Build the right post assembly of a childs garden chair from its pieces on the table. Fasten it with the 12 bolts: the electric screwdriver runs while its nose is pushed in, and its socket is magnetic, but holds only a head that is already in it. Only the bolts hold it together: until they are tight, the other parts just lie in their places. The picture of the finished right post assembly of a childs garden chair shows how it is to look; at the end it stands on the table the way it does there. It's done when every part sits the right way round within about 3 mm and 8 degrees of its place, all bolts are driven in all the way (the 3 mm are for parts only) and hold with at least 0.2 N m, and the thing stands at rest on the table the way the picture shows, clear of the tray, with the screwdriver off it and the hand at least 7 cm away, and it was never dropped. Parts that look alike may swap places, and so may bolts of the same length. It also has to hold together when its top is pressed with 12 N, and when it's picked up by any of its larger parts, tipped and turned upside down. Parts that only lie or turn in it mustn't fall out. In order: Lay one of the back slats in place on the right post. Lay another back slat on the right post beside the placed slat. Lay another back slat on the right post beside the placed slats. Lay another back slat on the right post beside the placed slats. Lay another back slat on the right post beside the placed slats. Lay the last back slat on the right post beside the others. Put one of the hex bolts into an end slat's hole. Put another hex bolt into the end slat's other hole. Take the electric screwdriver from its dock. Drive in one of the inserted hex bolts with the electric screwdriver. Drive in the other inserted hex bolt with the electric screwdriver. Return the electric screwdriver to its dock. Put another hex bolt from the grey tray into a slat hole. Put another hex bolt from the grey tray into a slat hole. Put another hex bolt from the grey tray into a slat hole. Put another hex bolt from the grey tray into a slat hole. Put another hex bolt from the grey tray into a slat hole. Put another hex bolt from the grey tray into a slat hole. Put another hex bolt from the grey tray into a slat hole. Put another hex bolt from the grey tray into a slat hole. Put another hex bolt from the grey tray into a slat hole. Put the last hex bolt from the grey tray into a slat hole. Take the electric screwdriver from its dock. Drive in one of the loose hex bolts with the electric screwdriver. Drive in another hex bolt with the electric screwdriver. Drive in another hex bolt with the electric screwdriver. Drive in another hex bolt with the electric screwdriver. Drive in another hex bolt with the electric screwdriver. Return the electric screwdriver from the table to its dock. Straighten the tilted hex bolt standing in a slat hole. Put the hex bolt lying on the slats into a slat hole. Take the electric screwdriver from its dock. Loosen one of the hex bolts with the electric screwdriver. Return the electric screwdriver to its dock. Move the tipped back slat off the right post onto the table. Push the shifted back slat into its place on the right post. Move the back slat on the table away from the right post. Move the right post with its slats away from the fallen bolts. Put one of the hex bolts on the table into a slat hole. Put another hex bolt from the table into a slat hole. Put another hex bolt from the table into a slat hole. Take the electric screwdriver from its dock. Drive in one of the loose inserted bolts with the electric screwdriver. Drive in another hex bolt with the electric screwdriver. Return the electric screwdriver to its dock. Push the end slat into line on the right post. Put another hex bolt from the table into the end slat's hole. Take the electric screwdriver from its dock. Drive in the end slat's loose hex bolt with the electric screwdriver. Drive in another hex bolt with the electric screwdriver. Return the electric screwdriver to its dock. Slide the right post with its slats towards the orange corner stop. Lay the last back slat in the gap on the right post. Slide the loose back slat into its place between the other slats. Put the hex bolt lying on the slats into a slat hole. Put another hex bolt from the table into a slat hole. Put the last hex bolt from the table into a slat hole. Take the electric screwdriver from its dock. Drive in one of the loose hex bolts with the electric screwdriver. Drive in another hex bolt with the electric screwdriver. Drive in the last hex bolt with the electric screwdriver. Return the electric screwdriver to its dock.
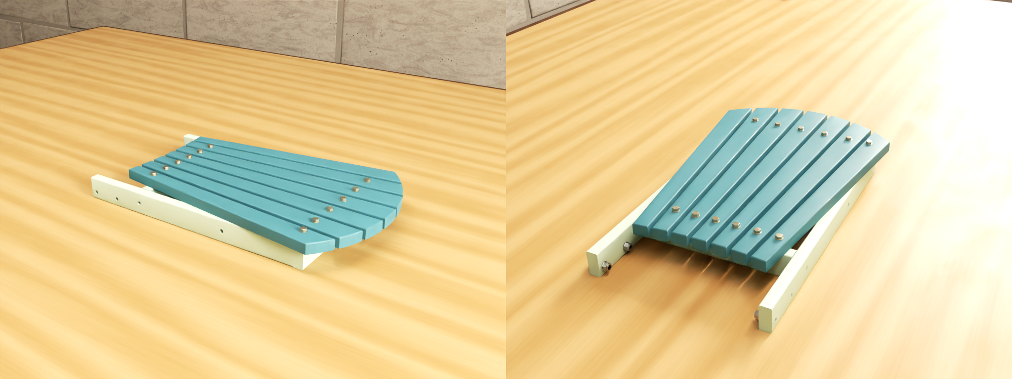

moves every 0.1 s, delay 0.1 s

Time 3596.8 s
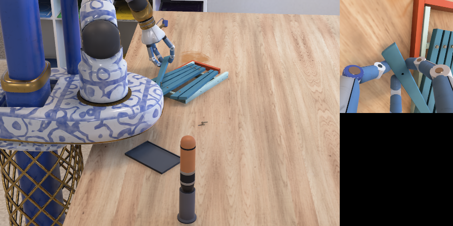C529 R494716741536593499540483410023t500483645i521512647m485507646e443602691

Rt501504498
Rt501504498
Rt501504498
Rt501504498
Rt501504499
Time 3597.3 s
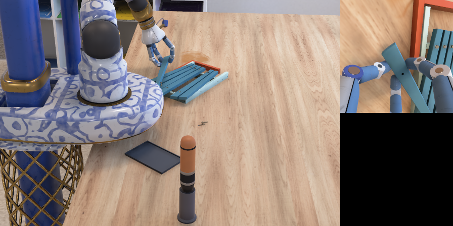C529 R494716741536593498540483410023t500483645i521512647m485507646e443602691

Rt501504499
Rt501504498
Rt501504498
Rt501504498
Rt501504498
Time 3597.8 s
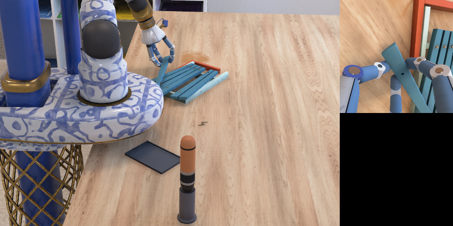C529 R494716741536593499540483410023t500483645i521512647m485507646e443602691

Rt501504498
Rt501504498
Rt501504498
Rt501504499
Rt501504499
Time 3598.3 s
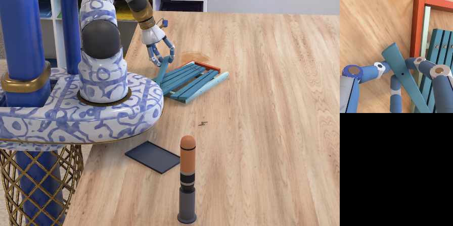C529 R494716741536593498540483410023t500483645i521512647m485507646e443602691

Rt501504498
Rt501504498
Rt501504498
Rt501504498
Rt501504498
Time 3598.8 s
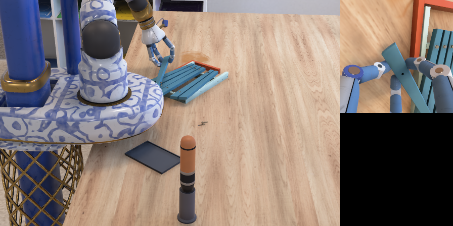C529 R494716741536593499540483410023t500483645i521512647m485507646e443602691

Rt501504498
Rt501504498
Rt501504499
Rt501504499
Rt501504498
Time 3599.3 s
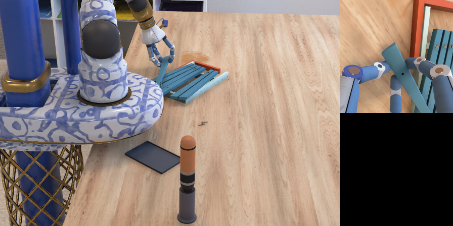C529 R494716741536593498540483410023t500482645i521512647m485507646e443602691

Rt501504498
Rt501504498
Rt501504498
Rt501504498
Rt501504498
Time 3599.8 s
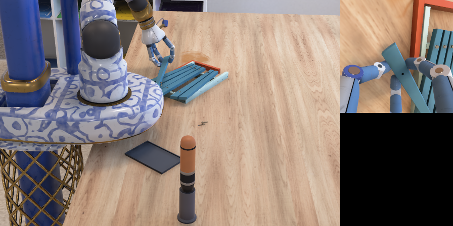C529 R494716741536593499540483410023t500483645i521512647m485507646e443602691

Rt501504499
Rt501504499
Rt501504498
Rt501504498
Rt501504498
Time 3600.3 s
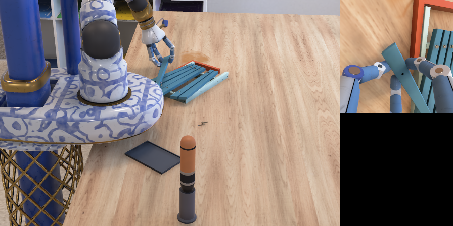C529 R494716741536593499540483410023t500483645i521512647m485507646e443602691

Rt501504498
Rt501504498
Rt501504498
Rt501504498
Rt501504499
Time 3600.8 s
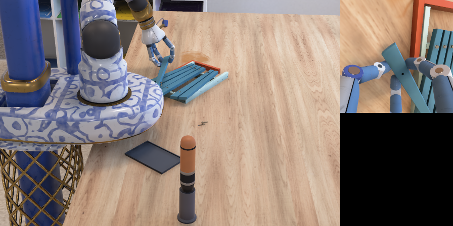C529 R494716741536593498540483410023t500483645i521512647m485507646e443602691

Rt501504499
Rt501504498
Rt501504498
Rt501504498
Rt501504498
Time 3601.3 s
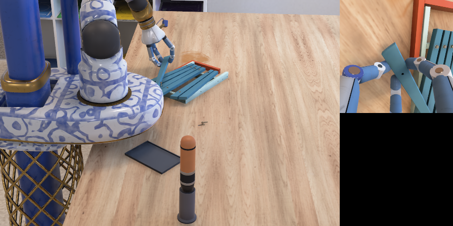C529 R494716741536593499540483410023t500483645i521512647m485507646e443602691

Rt501504498
Rt501504498
Rt501504498
Rt501504499
Rt501504499
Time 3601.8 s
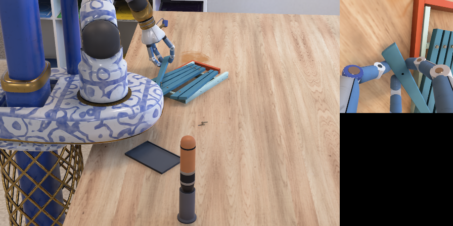C529 R494716741536593498540483410023t500483645i521512647m485507646e443602691

Rt501504498
Rt501504498
Rt501504498
Rt501504498
Rt501504498
